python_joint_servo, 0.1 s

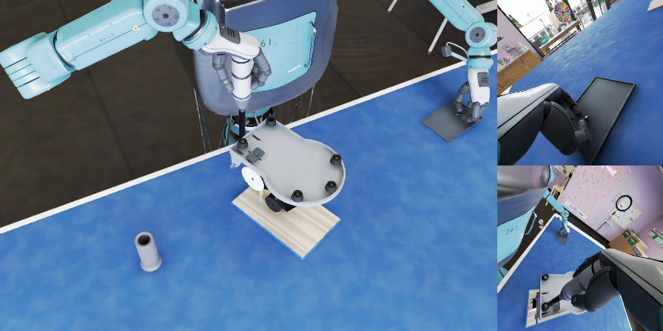R joints 99 71 -54 133 119 -76 -1, 333 -186 367, -2 6 -100, 35 94 5, 27, tips 7 28 123, 25 68 125, 6 71 125. L joints -29 56 24 98 87 -47 -28, 356 481 1, -4 -17 -99, -98 22 0, 4, tips 18 -33 106, 18 -61 107, 6 -43 74. Torso joints 270. Base. Camera 963 -477 980, -56 28 -78, 44 90 0
right.servo_j([1.725, 1.235, -0.939, 2.314, 2.079, -1.329, -0.015])
right.gripper.move(0.027)
right.move_thumb(0.007, 0.028, 0.123)
right.move_index(0.025, 0.068, 0.125)
right.move_middle(0.006, 0.071, 0.125)
left.servo_j([-0.499, 0.977, 0.424, 1.719, 1.516, -0.817, -0.497])
left.gripper.move(0.004)
left.move_thumb(0.018, -0.033, 0.106)
left.move_index(0.018, -0.061, 0.107)
left.move_middle(0.006, -0.043, 0.074)
torso.move(0.270)
base.move(0.000, 0.000, 0.000)

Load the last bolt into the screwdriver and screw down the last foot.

right.servo_j([1.727, 1.234, -0.938, 2.313, 2.081, -1.331, -0.014])
right.gripper.move(0.012)
right.move_thumb(0.010, 0.044, 0.119)
right.move_index(0.024, 0.061, 0.123)
right.move_middle(0.006, 0.062, 0.122)
left.servo_j([-0.501, 0.975, 0.426, 1.718, 1.517, -0.816, -0.500])
left.move_thumb(0.017, -0.033, 0.106)
left.move_middle(0.006, -0.043, 0.075)
